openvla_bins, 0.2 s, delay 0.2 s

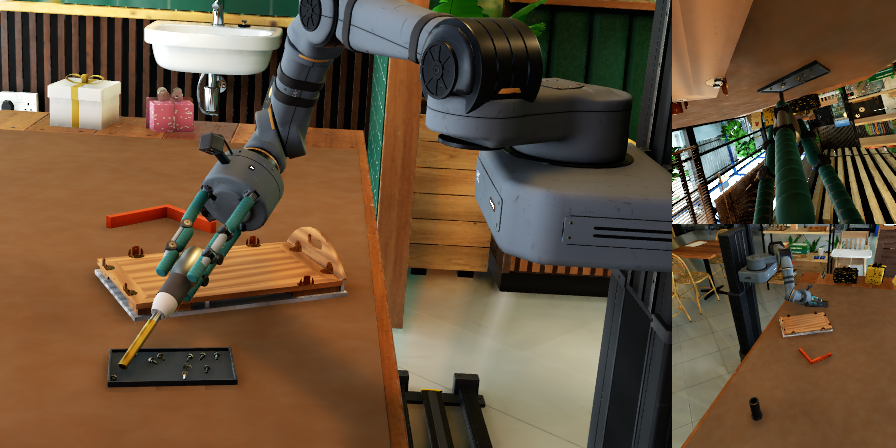R -191 65 1328, -38 66 -65, 87 49 -1, 37. Base. Camera 528, 6 -96 -28

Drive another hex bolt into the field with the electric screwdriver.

128 128 128 128 128 128 39 128 128 128
